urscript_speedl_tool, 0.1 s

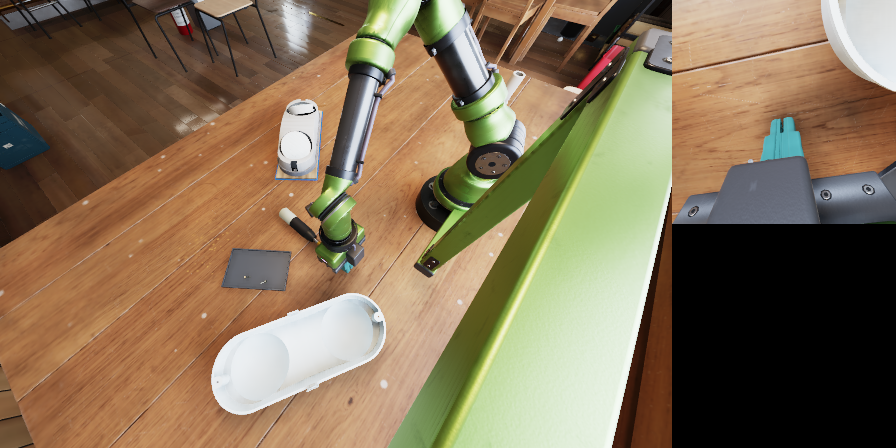R 22 504 163, 13 99 -10, -65 0 -76, 2. Camera 527, 0 88 47, 100 0 0

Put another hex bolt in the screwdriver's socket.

speedl(in_tool([-0.008, -0.013, -0.001, 0.01, 0.04, -0.01]), a=5)
rq_move(255)
